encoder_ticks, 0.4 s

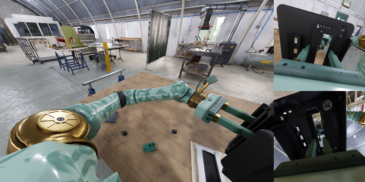R joints 67 46 -49 107 153 -52 -50, 513 -54 274, 0 100 1, -100 0 1, 22. L joints 74 41 -54 107 147 -46 134, 514 10 286, 0 -100 -2, -100 0 0, 60. Torso joints 204. Base. Head 53 33. Camera 181 71 498, 51 67 -54, 80 -60 0
2810,2568,1496,3263,3790,1452,1480,22,2885,2514,1428,3260,3719,1523,3570,60,204,0,0,2048,2652,2419

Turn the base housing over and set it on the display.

2812,2568,1494,3264,3788,1455,1481,22,2865,2500,1451,3260,3704,1517,3579,50,204,0,0,2048,2652,2419
